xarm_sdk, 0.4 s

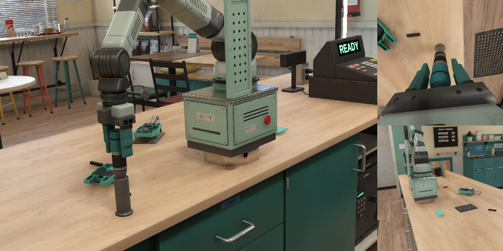R -58 520 177, 0 0 -100, -100 0 0, 56. Camera -1038 1251 552, 68 -69 -26, -72 -69 -5
arm.set_servo_cartesian([-58.5, 519.8, 176.6, -179.9, 0.1, -90.1])
arm.set_gripper_position(503)

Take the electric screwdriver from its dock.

arm.set_servo_cartesian([-58.4, 519.8, 179.7, -179.9, 0.1, -90.1])
arm.set_gripper_position(2)
